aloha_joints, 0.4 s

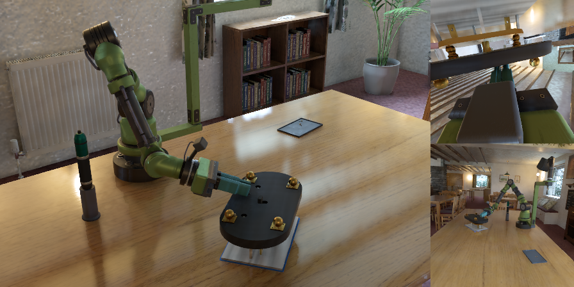R joints 48 38 32 125 79 59 4, 443 47 119, 61 74 -30, -77 63 0, 6. Camera 1268 -612 718, -74 52 -42, 58 81 -2
[0.843, 0.656, 0.556, 2.190, 1.378, 1.028, 0.069, 0.06]

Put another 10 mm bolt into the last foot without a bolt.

[0.833, 0.613, 0.555, 2.178, 1.350, 1.022, 0.141, 0.00]
